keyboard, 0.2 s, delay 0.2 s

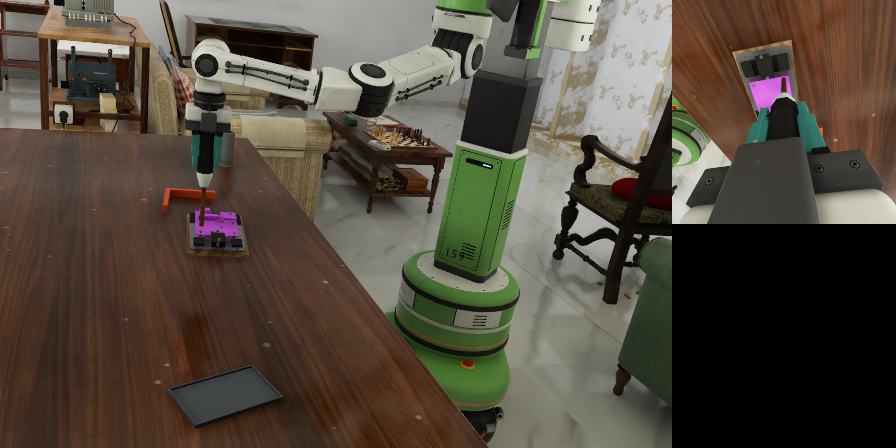R -233 431 1401, 0 100 0, -98 0 -21, 34. Base. Camera 629, 5 36 93, 99 -13 0

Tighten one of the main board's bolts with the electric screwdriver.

> f4 w4 x34
